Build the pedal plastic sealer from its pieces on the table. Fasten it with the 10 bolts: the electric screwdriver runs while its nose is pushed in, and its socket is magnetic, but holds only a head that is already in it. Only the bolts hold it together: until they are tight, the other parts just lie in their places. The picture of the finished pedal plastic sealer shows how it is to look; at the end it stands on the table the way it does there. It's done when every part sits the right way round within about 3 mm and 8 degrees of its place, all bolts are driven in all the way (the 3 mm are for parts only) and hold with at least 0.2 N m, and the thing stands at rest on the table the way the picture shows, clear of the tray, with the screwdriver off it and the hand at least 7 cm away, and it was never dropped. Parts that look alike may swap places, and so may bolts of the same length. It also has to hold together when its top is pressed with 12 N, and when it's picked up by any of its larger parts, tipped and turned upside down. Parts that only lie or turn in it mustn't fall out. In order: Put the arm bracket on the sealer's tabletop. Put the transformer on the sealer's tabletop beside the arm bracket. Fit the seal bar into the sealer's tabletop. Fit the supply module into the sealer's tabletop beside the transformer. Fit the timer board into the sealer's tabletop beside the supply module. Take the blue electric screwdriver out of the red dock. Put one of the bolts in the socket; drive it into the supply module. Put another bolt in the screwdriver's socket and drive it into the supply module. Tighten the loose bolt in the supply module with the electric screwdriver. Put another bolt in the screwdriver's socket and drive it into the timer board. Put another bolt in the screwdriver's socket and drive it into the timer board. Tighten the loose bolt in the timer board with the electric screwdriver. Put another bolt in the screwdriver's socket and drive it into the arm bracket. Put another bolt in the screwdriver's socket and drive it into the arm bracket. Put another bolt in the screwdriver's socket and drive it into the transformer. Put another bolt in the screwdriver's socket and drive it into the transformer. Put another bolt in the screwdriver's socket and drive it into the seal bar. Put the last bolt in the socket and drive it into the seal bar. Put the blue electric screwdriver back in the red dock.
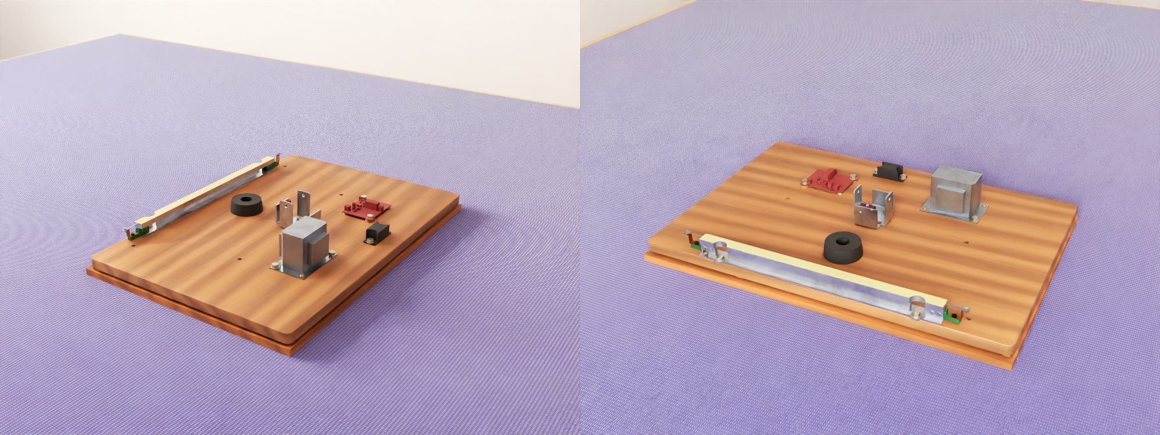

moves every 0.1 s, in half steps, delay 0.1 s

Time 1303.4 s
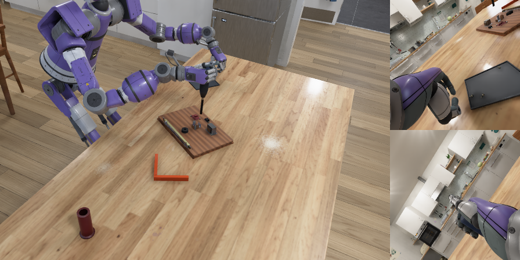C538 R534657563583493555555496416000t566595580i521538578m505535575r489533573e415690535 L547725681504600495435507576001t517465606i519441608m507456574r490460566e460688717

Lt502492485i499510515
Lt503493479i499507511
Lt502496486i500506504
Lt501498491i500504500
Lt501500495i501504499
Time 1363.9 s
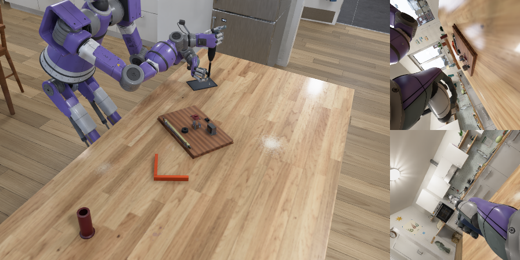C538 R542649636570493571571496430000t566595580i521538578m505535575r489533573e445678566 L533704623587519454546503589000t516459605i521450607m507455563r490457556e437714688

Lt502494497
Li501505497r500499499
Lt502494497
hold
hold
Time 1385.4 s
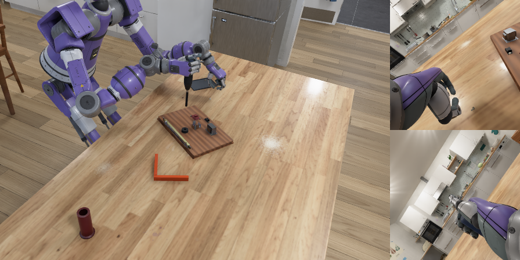C538 R517656577583492555555495417000t566595580i521538578m505535575r489533573e408692532 L540723628505600498409505542002t518465607i519440608m507456575r490460566e457708672

L485514506498486496500
hold
hold
hold
hold
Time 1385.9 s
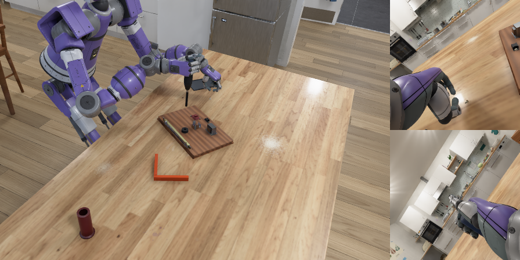C538 R517656577583492555555495417000t566595580i521538578m505535575r489533573e408692532 L538726628507600498406507534002t518465607i519440608m507456575r490460566e454710673

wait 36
L498510496500496500500
L497528490500488500500e492504497
L495540487500486500500e492504506
L496542488500486500500e492502506
L498538492500490500500
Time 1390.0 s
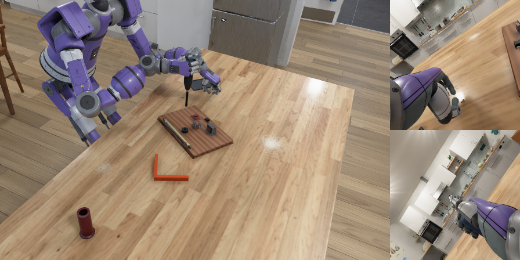C538 R517656577583492555555495417000t566595580i521538578m505535575r489533573e408692532 L537731627507600498404507527002t518465607i519440608m507456575r490460566e452710674

L500526496500494500500
L501514497
L504506500500496500500e507498505
L507504501500488500500e513494507
L508500503500478500500
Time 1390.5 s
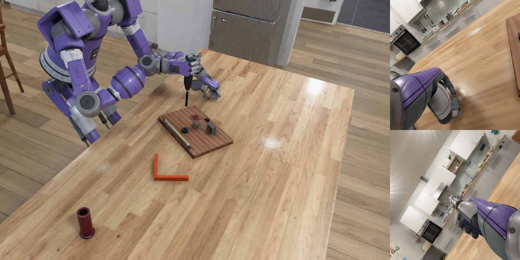C538 R517656577583492555555495417000t566595580i521538578m505535575r489533573e408692532 L538736626506600499403507522002t518465607i519440608m507456575r490460566e453710674

L504500500500470500500e506498486
L504500500500468500500e512496487
L508500503502466499500e517492494
L506500504500466500500e519490493
L504500503500466500500e519490493
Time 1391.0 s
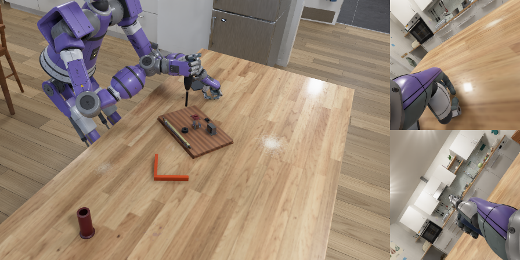C538 R517656577583492555555495417000t566595580i521538578m505535575r489533573e408692532 L540737626507600501400507494002t518465607i519440608m507456575r490460566e456709671

L504500503500468500500e520488492
L506500504502466499500
L505498504500466500500e517490480
L502500504500468500500e521488485
L503500505500468500500e524484490
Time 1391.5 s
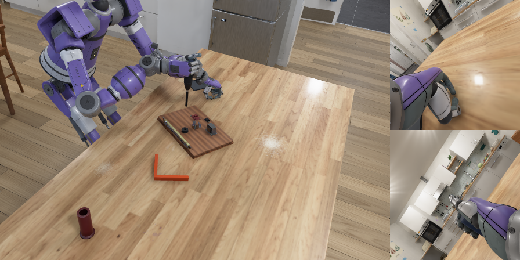C538 R517657577583492555555495417000t566595580i521538578m505535575r489533573e408692532 L541736627506600502407507465002t518465607i519440608m507456575r490460566e461706668

L503500505500468500500e526482489
L503500505501466502500
L502500508501466502500
L501498506500466500500
L500498504500470500500
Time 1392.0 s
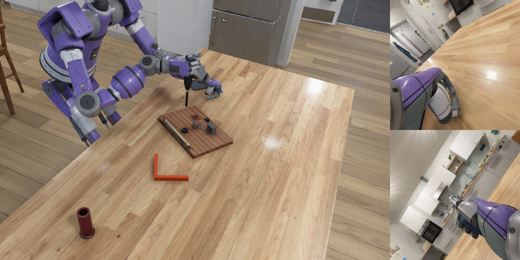C538 R517656577583492555555495417000t566595580i521538578m505535575r489533573e408692533 L541737629505600504421506439002t518465607i519440608m507456575r490460566e465703662

L501498502500478500500e512488480
L499492498502486499500
L499484498
L496472502500506500500
L492464511498520501500
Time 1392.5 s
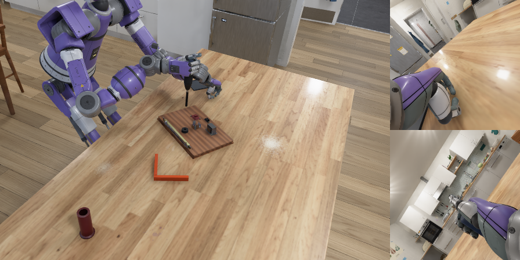C538 R517656577583492555555495417000t566595580i521538578m505535575r489533573e408692533 L541734629505600505431507428002t518465607i519440608m507456575r490460566e466701659

L489464519500528500500
L489466519500528500500
L492474515501522502500e492510529
L495488507501512502500
hold
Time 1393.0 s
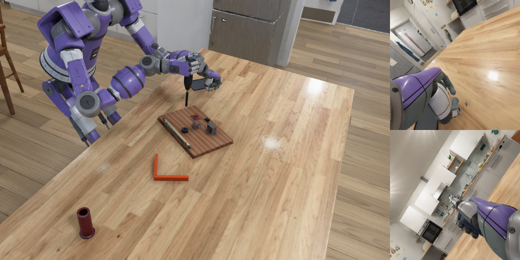C538 R517656577583492555555495417000t566595580i521538578m505535575r489533573e408692532 L539726633505600504417507444002t518465607i519440608m507456575r490460566e465703668

L500498500
hold
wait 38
L500500500500502500500
L500500500500506500500
L503500501500514500500
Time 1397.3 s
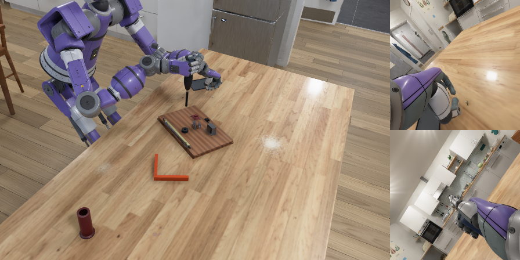C538 R517656577583492555555495417000t566595580i521538578m505535575r489533573e408692532 L539726633505600504416507446002t518465607i519440608m507456575r490460566e465703668

L503502501498526501500
L503502501499538503500
L502500499500546504500
L505498497500554504500
L505500497498558505500
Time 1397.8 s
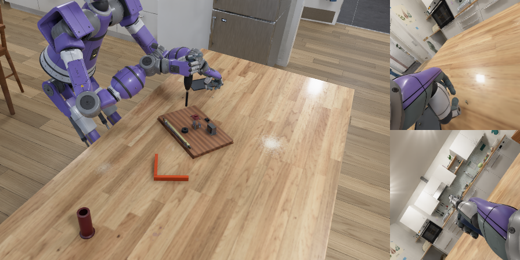C538 R517656577583492555555495417000t566595580i521538578m505535575r489533573e408692532 L540726632504600503403504478002t518465607i519440608m507456575r490460566e464704677

L505500497497558504500
L505500497497556504500
L506500499497556504500
L506500499497556504500
L506500499498558501500
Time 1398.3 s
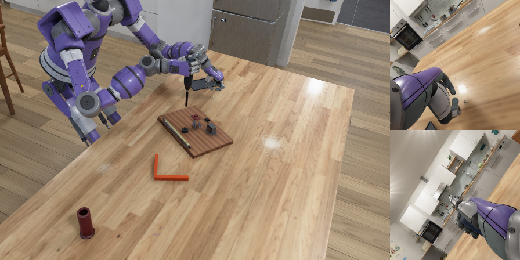C538 R517656577583492555555495417000t566595580i521538578m505535575r489533573e408692532 L541726631501600501404501528002t518465607i519440608m507456575r490460566e466700688

L504500498497558499500
L504500498496558497500
L504500500495558498500
L506500499495558498500
L505500497496556497500
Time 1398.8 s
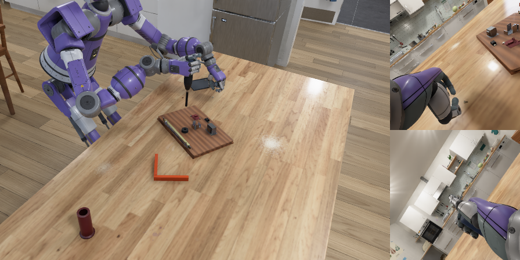C538 R517656577583492555555495417000t566595580i521538578m505535575r489533573e408692532 L543726631502600497431503572002t518465607i519440608m507456575r490460566e470694696

L505500497496554497500
L504500498496548497500
L502500499496540497500
L502500499497528499500
L500500500500518500500
